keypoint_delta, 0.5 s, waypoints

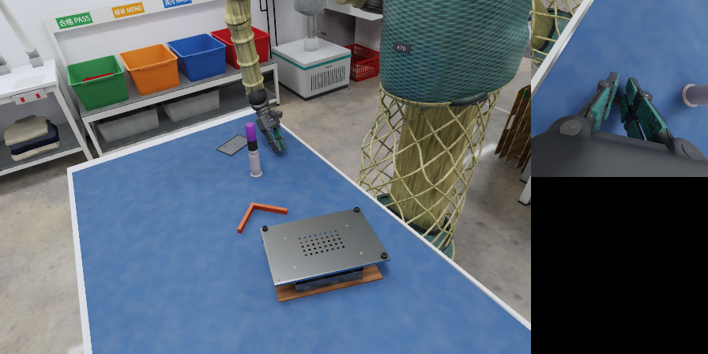R -16 795 1215, 33 84 -43, -79 0 -62, 16. Base. Camera 831, -6 61 79, 100 9 0

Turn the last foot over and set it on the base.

R475530534528439439552439458
